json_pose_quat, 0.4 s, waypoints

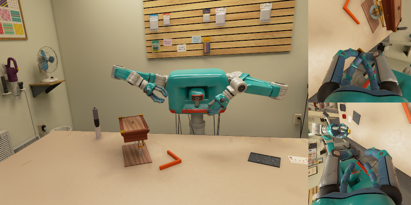R 413 -194 321, 0 82 -57, -69 -41 -60, 38, tips 0 -26 123, 25 0 123, 0 26 123, -25 0 123. L 441 66 238, 1 -71 -70, 50 -61 62, 0, tips 0 7 118, 13 0 122, 0 -1 116, -12 0 122. Base. Camera 1654 -11 643, -95 -19 -27, -17 98 -7
{"right": {"position": [0.413, -0.194, 0.321], "rotation": [0.432, -0.822, 0.329, 0.170], "gripper": 0.038, "thumb": [0.000, -0.026, 0.123], "index": [0.025, 0.000, 0.123], "middle": [0.000, 0.026, 0.123], "ring": [-0.025, 0.000, 0.123]}, "left": {"position": [0.441, 0.066, 0.238], "rotation": [0.373, 0.892, 0.238, -0.097], "gripper": 0.000, "thumb": [0.000, 0.007, 0.118], "index": [0.013, 0.000, 0.122], "middle": [0.000, -0.001, 0.116], "ring": [-0.012, 0.000, 0.122]}, "base": [0.000, 0.000, 0.000]}

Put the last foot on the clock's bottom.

{"right": {"position": [0.416, -0.165, 0.321], "rotation": [0.524, -0.782, 0.281, 0.184], "thumb": [0.000, -0.025, 0.123], "index": [0.026, 0.000, 0.123], "ring": [-0.026, 0.000, 0.123]}, "left": {"position": [0.451, 0.062, 0.274], "rotation": [0.441, 0.861, 0.229, -0.112], "thumb": [0.000, 0.000, 0.114], "index": [-0.007, 0.000, 0.109], "middle": [0.000, 0.006, 0.111], "ring": [0.008, 0.000, 0.109]}}
